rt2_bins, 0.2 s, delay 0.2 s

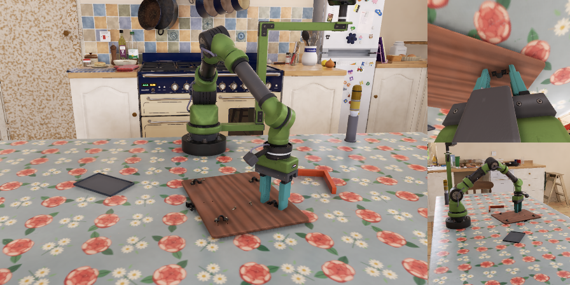R 479 147 21, 0 0 -100, 75 66 0, 44. Camera 1259 -83 433, -95 9 -31, 9 100 1

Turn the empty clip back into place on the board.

0 128 128 128 128 128 128 195
